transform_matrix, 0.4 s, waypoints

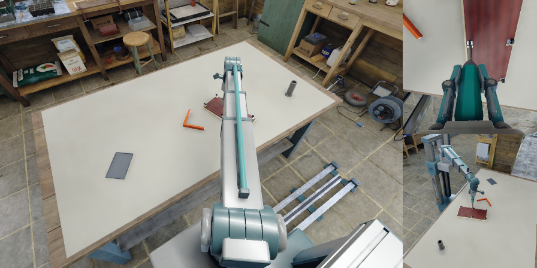R 619 -423 150, -2 1 -100, 25 -97 -2, 28. Base. Camera 18 130 902, 51 -33 -79, -54 -84 0
matrix: 0.967 0.254 -0.017 0.619 0.254 -0.967 0.012 -0.423 -0.013 -0.016 -1.000 0.150; gripper: 0.028
base: 0.000 0.000 0.000

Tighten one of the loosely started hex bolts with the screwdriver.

matrix: 0.967 0.254 -0.008 0.617 0.254 -0.967 0.016 -0.426 -0.004 -0.017 -1.000 0.151; gripper: 0.000
